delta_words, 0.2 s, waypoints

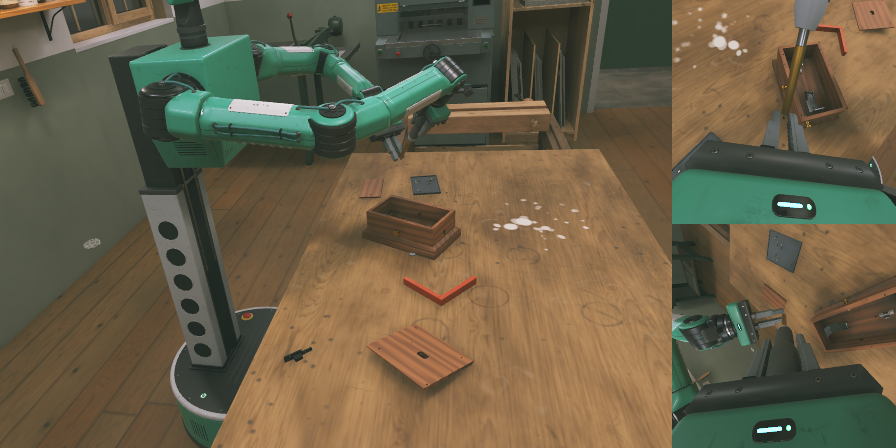R 189 480 1422, -28 78 56, 37 63 -69, 35. L 135 604 1522, 32 74 -59, -88 0 -47, 12. Base. Camera 801, -5 48 88, 100 10 0

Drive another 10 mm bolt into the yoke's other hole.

R right 1 up 3 near 2 tipaway 0 close 35 L right 0 B500500500
